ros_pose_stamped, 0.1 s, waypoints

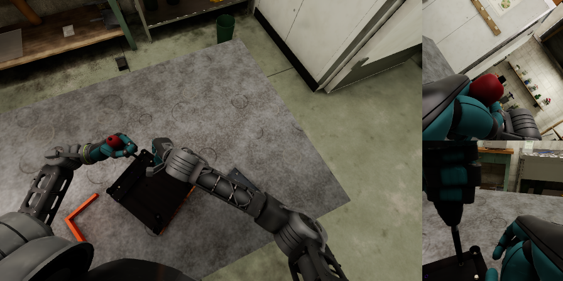R 296 288 96, -32 38 -87, 78 63 -1, 7, tips 18 32 106, 18 63 107, 6 43 74, -10 40 66. L 256 280 239, -10 -99 3, -99 10 -1, 0, tips 35 -64 102, 20 -39 67, 6 -38 67, -9 -35 61. Base. Camera 211 22 736, 33 14 -93, 40 -92 0
right_pose: {position: {x: 0.2960, y: 0.2884, z: 0.0958}, orientation: {x: -0.419, y: -0.871, z: -0.107, w: 0.233}}
right_gripper: {position: 0.0065}
right_thumb: {thumb_x: 0.0177, thumb_y: 0.0316, thumb_z: 0.1059}
right_index: {index_x: 0.0181, index_y: 0.0630, index_z: 0.1074}
right_middle: {middle_x: 0.0064, middle_y: 0.0432, middle_z: 0.0742}
right_ring: {ring_x: -0.0098, ring_y: 0.0404, ring_z: 0.0659}
left_pose: {position: {x: 0.2561, y: 0.2796, z: 0.2393}, orientation: {x: 0.465, y: -0.521, z: 0.483, w: 0.528}}
left_gripper: {position: 0.0000}
left_thumb: {thumb_x: 0.0347, thumb_y: -0.0643, thumb_z: 0.1023}
left_index: {index_x: 0.0205, index_y: -0.0386, index_z: 0.0670}
left_middle: {middle_x: 0.0058, middle_y: -0.0377, middle_z: 0.0665}
left_ring: {ring_x: -0.0092, ring_y: -0.0348, ring_z: 0.0609}
base: {forward: 0.0000, left: 0.0000, turn_left: 0.000}

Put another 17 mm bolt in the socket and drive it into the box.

right_pose: {position: {x: 0.2969, y: 0.2890, z: 0.0958}, orientation: {x: -0.419, y: -0.871, z: -0.107, w: 0.233}}
right_gripper: {position: 0.0062}
right_thumb: {thumb_x: 0.0176, thumb_y: 0.0310, thumb_z: 0.1058}
right_index: {index_x: 0.0181, index_y: 0.0629, index_z: 0.1073}
right_middle: {middle_x: 0.0063, middle_y: 0.0435, middle_z: 0.0727}
right_ring: {ring_x: -0.0098, ring_y: 0.0404, ring_z: 0.0660}
left_pose: {position: {x: 0.2568, y: 0.2797, z: 0.2413}, orientation: {x: 0.465, y: -0.522, z: 0.482, w: 0.528}}
left_thumb: {thumb_x: 0.0339, thumb_y: -0.0658, thumb_z: 0.1020}
left_index: {index_x: 0.0210, index_y: -0.0464, index_z: 0.0572}
left_middle: {middle_x: 0.0048, middle_y: -0.0447, middle_z: 0.0575}
left_ring: {ring_x: -0.0105, ring_y: -0.0428, ring_z: 0.0552}
base: {forward: -0.0001, left: -0.0001, turn_left: 0.000}
